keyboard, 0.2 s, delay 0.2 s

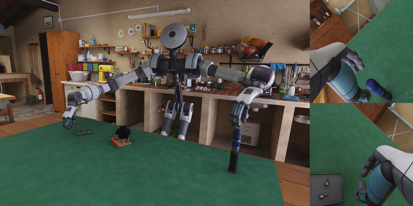R -621 483 1272, 0 100 0, -16 0 -99, 4, tips 24 41 133, 27 76 135, 9 55 93. L 419 255 829, -1 100 1, 75 0 66, 60, tips 21 -17 153, 33 -98 155, 9 -98 154. Base. Camera 531, 1 21 98, 100 -2 0

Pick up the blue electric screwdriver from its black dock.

L> a2 f19 w3 x5 thumb -1 18 2 index 1 -10 1 middle 0 -9 2
